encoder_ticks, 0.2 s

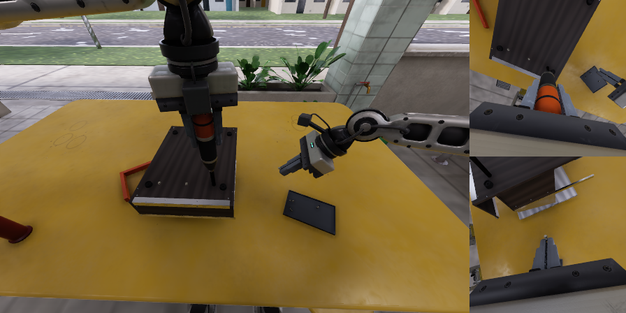R joints 96 62 -108 116 -74 47 -33, 412 -144 129, 12 56 -82, 98 -21 -1, 2. L joints 115 27 -89 109 -65 94 -87, 353 54 290, 1 0 -100, 16 -99 0, 34. Torso joints 360. Base. Head 0 45. Camera 121 0 475, 71 0 -71, 0 -100 0
3138,2754,823,3368,1205,2579,1673,2,3359,2350,1032,3286,1304,3116,1055,34,360,0,0,2048,2048,2561

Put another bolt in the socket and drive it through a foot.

3107,2773,846,3351,1327,2526,1536,0,3357,2349,1032,3285,1305,3115,1054,24,358,0,0,2048,2050,2561
